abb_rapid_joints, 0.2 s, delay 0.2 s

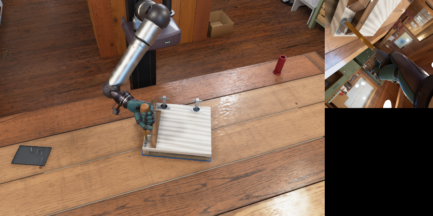R joints 6 66 -40 87 -54 -91 -53, 687 -166 208, 100 -1 -7, -1 97 -24, 0, tips 35 63 103, 20 36 69, 5 35 71, -9 28 70, -20 27 70. Torso joints 703. Base. Camera 1362 -338 1087, -64 21 -74, 31 95 1
MoveAbsJ [6.2,65.6,-39.9,86.9,-54.2,-91.1,-52.9], vmax, fine, tool0;
g_MoveTo 0.0;
Set_thumb [35.2,63.0,102.9];
Set_index [19.9,36.5,69.3];
Set_middle [5.3,34.5,70.7];
Set_ring [-9.2,28.0,70.0];
Set_little [-20.2,27.3,69.5];
Set_torso [703.1];
Set_base [0.0,0.0,0.0];

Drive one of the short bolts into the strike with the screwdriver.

MoveAbsJ [6.5,66.5,-39.5,86.6,-53.7,-91.3,-53.7], vmax, fine, tool0;
Set_thumb [34.4,65.0,101.7];
Set_index [20.7,43.5,57.3];
Set_middle [3.3,42.5,55.7];
Set_ring [-11.5,42.1,49.0];
Set_little [-23.1,40.6,47.0];
